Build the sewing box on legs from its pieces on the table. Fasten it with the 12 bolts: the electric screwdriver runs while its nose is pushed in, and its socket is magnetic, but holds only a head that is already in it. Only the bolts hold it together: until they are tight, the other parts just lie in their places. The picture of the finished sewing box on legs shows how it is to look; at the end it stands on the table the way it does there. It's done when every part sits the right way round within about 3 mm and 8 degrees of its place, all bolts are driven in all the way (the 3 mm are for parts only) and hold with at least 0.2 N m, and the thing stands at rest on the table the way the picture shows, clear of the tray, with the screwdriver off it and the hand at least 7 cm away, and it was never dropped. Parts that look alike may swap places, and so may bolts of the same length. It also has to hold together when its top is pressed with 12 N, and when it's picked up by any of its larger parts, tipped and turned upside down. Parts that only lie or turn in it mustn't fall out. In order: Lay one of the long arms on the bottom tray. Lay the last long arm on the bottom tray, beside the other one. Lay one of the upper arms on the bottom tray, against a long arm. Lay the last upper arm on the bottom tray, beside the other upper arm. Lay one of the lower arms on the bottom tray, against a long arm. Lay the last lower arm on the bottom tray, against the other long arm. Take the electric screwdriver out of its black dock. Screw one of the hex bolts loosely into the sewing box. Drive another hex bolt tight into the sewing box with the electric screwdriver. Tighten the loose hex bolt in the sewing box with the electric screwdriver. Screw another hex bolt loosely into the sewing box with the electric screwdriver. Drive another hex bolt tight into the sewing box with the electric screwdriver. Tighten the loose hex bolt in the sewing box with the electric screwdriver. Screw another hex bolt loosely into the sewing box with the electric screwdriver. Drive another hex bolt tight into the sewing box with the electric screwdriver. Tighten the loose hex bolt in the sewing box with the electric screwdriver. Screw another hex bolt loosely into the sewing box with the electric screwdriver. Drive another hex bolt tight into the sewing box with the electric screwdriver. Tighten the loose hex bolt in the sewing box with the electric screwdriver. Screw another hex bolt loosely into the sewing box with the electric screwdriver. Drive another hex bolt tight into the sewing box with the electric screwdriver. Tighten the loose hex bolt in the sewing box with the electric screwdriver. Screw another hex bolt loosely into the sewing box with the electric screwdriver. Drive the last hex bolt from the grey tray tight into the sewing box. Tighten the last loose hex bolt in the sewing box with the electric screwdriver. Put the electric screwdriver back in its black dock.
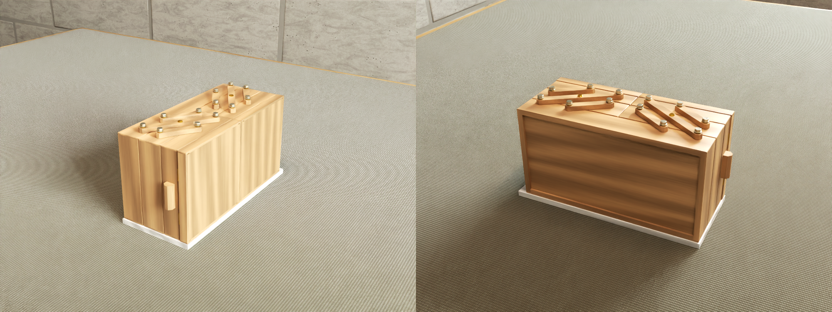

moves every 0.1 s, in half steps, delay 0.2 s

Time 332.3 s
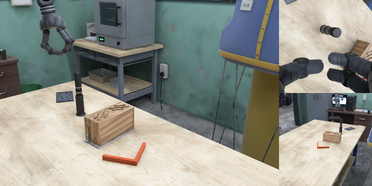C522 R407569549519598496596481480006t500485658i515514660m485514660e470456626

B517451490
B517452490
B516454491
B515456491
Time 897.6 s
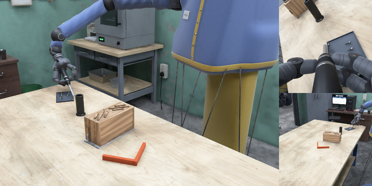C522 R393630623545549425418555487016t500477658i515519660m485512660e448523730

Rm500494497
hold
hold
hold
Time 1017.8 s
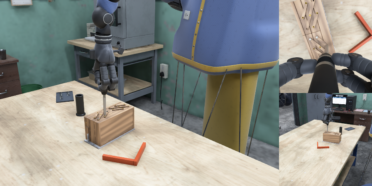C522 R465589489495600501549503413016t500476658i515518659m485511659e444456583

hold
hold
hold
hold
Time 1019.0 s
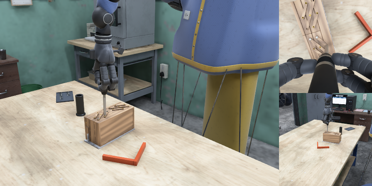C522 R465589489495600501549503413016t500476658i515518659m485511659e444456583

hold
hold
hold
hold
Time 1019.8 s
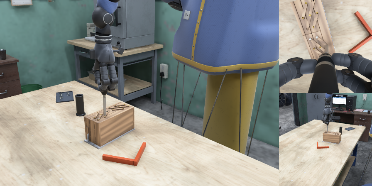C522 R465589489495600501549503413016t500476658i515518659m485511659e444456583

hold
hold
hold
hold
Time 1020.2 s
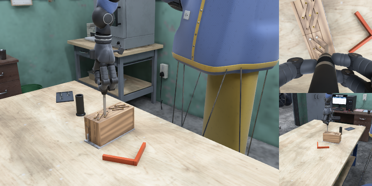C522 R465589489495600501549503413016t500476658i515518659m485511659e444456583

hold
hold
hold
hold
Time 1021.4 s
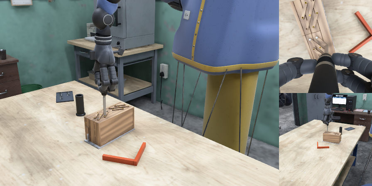C522 R465590489495600501549503413016t500476658i515518659m485511659e443456583

hold
hold
hold
hold
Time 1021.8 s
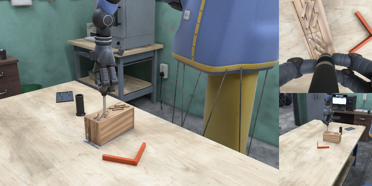C522 R465591489495600501549503413016t500476658i515518659m485511659e443457583

hold
R502506500
hold
hold
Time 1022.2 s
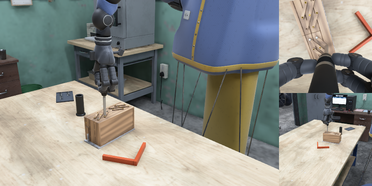C522 R465591489495600501549503413016t500476658i515518659m485511659e443457583

hold
hold
hold
R502506500
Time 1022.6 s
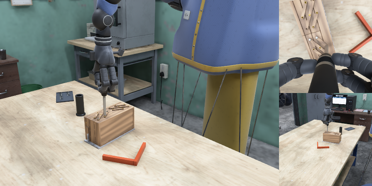C522 R465591489495600501549503413016t500476658i515518659m485511659e443457583

hold
hold
hold
R504506500
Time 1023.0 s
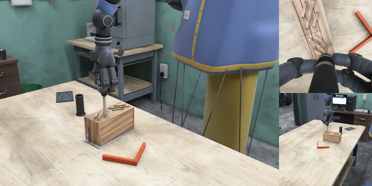C522 R465591489495600501549503413016t500476658i515518658m485511659e443457583

hold
R502506500
R502506500
hold
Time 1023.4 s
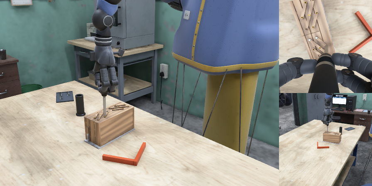C522 R465591489495600501549503413016t500476658i515518658m485511659e443457583

hold
R502506500
hold
hold
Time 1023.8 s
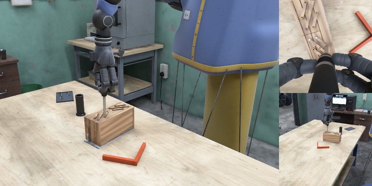C522 R465591489495600501549503413016t500476658i515518658m485511659e443457583

R504506500
hold
R502506500
hold
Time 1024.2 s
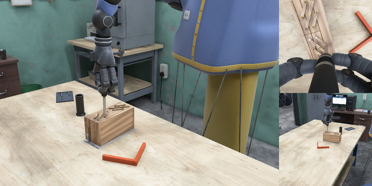C522 R465591489495600501549503413016t500476658i515518658m485511659e443457583

hold
hold
hold
hold
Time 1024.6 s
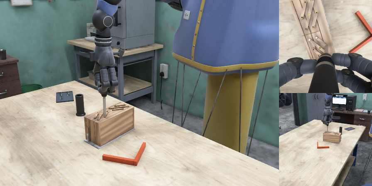C522 R465592489495600501549503413016t500476658i515518658m485511659e443457583

hold
hold
hold
hold
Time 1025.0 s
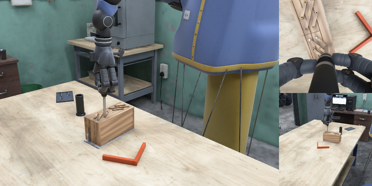C522 R465592489495600501549503413016t500476658i515518658m485511659e443457583

hold
hold
hold
hold
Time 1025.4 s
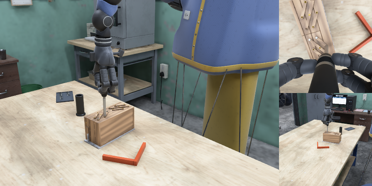C522 R465592489495600501549503413016t500476658i515518658m485511659e443457583

hold
hold
hold
hold
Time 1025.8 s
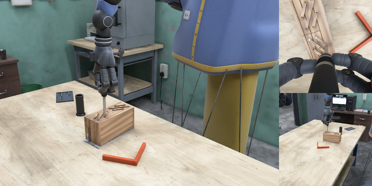C522 R465592489495600501549503413016t500476658i515518658m485511659e443457583

Rm500494497
hold
hold
hold
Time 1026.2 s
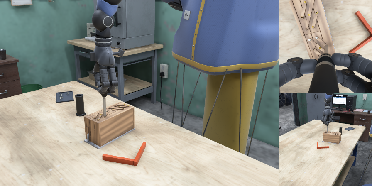C522 R465592489495600501549503413016t500476658i515518658m485511659e443457583

hold
hold
hold
hold
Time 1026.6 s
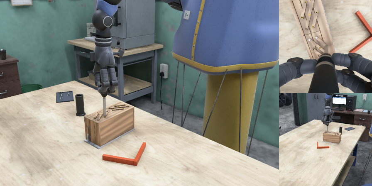C522 R465592489495600501549503413016t500476658i515518658m485511659e443457583

hold
hold
hold
hold
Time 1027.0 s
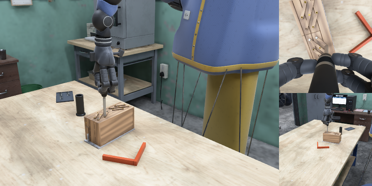C522 R465592489495600501549503413016t500476658i515518658m485511659e443457583

hold
hold
hold
hold
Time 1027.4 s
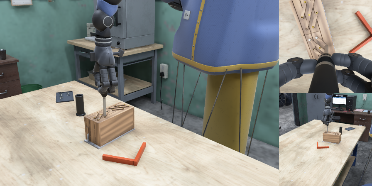C522 R465592489495600501549503413016t500476658i515518658m485511659e443457583

hold
hold
hold
hold
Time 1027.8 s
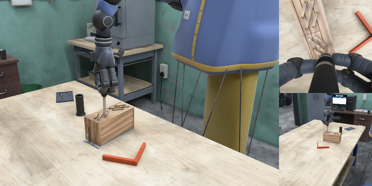C522 R465592489495600501549503413016t500476658i515518658m485511659e443457583

hold
hold
hold
hold
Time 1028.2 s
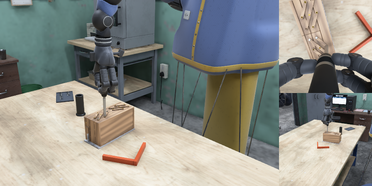C522 R465592489495600501549503413016t500476658i515518658m485511659e443457583

hold
hold
hold
hold
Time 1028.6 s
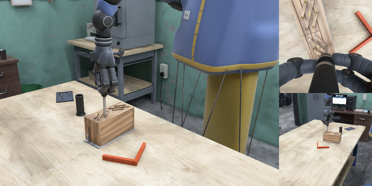C522 R465592489495600501549503413016t500476658i515518658m485511659e443457583

hold
hold
hold
hold
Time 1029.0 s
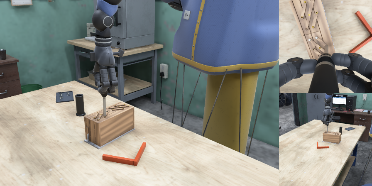C522 R465592489495600501549503413016t500476658i515518658m485511659e443457583

hold
hold
hold
hold
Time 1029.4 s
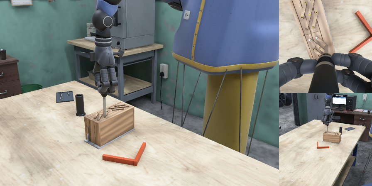C522 R465592489495600501549503413016t500476658i515518658m485511659e443457583

hold
hold
hold
hold
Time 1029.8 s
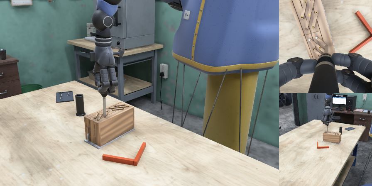C522 R465592489495600501549503413016t500476658i515518658m485511659e443457583

hold
hold
hold
hold
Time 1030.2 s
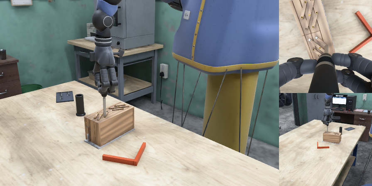C522 R465592489495600501549503413016t500476658i515518658m485511659e443457583

hold
R502502500
R498500502498500498500
R492500504496500490500
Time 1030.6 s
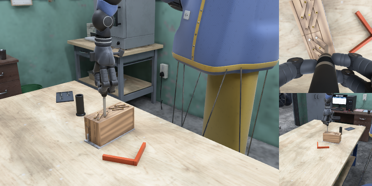C522 R465591489495600501549503413016t500476658i515518658m485511659e443457583

R482504506496500482500
R474506508494500476500e461536551
R468506510492500470500
R466508510490500468500t500513494
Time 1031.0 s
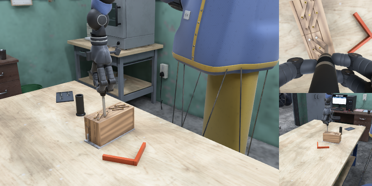C522 R462591490505600498549496413016t500476658i515518659m485512659e437461591

R470510510490500470500m500494497
R478510508492500476500
R484508504496502482500
R492502502498500488500
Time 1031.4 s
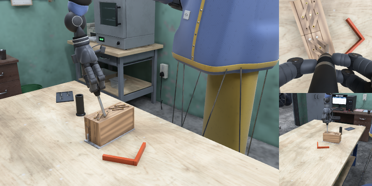C522 R455592492529595491546478414016t500476659i515518659m485511659e429471604

R500492498498500494500t500513493e498504506
R510480492500500502500
R516472486502500508500i500487494
R522470484502500510500
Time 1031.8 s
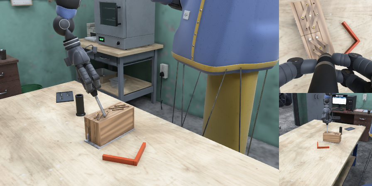C522 R454592492535593490545475414016t500476659i515518659m485511660e429472605

R520476486502500508500
hold
hold
hold
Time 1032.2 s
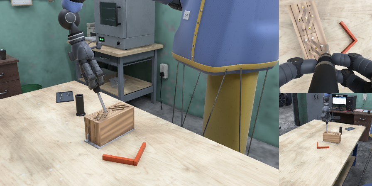C522 R457587489529595492546478414016t500476659i515518659m485511660e431468602

hold
hold
hold
hold
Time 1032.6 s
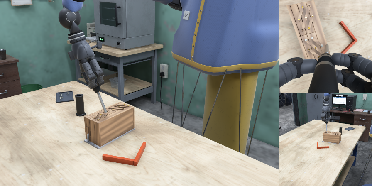C522 R457587489529595492546478414016t500476659i515518659m485511660e431468602

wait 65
Rt500512494
hold
hold
hold
hold
hold
hold
hold
hold
hold
hold
hold
hold
hold
hold
hold
hold
hold
hold
hold
hold
hold
hold
hold
hold
hold
hold
hold
hold
hold
hold
hold
hold
hold
R502492500
R500474506502502502500
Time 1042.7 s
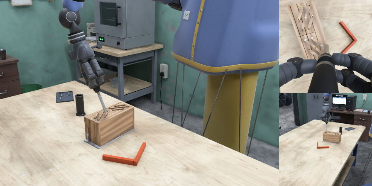C522 R457587489529595492546478414016t500476659i515518659m485511660e431468602

R494456518502504504500
R475460544504506504500e499470538
R459474569504506504500
R449486581504506504500
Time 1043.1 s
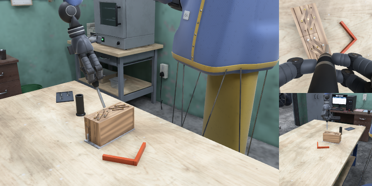C522 R454581494527596492544480412016t500476659i515518659m485511660e431463607

R449492583504506506500e491484564
R447494581506506506500
R449494579506506506500
R449496581504506506500e497490564
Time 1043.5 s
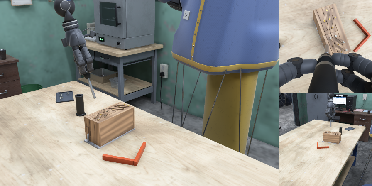C522 R442579512523597493540484410016t500476659i515518659m485511660e429459623

R449494581504506506500
R447492581504506506500
R449494579506506504500e501492558
R449494579506506504500
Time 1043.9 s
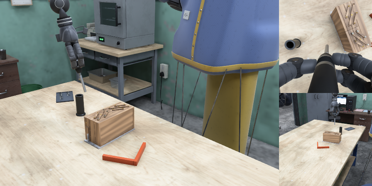C522 R430579530519598494537488408016t500476659i515518659m485511660e428457639

R449494579504506506500e505492556
R449496581504506506500
R449496583504506506500
R449494581504506506500e507496556
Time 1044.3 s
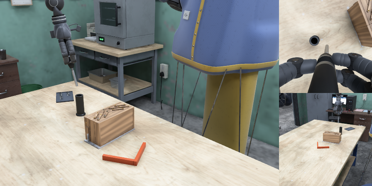C522 R418579548516599496533491406016t500476659i515518659m485511660e430456653

R447494581504506506500
R447494579504506506500e509498550
R447496581504508508500
R449494581504506508500
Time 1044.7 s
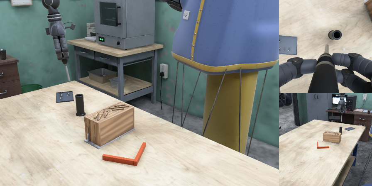C522 R406579567512599497528494404016t500476659i515518659m485511660e432455666

R449496583504506506500e509502548
R451500581504508506500
R453510579504508508500
R457530571504508508500e495548546
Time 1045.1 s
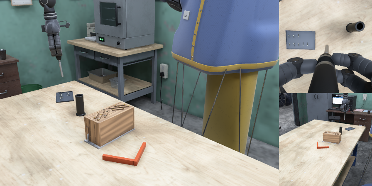C522 R394579585507600498523497403016t500476659i515518659m485511660e434455678

R465552561506508508500
R481576540504508508500
R496590518504506508500
R506594504504506508500
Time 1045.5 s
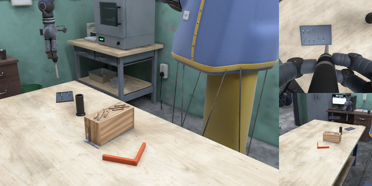C522 R385594599501600501517501401016t500476659i515518659m485511660e433465687

R508588496502506506500
R510570494500504506500
R508546498500504504500e488554506
R506520498
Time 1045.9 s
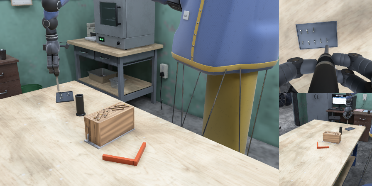C522 R386612599498600503513503401016t500476659i515518659m485511660e429476685

R504504500
hold
hold
hold
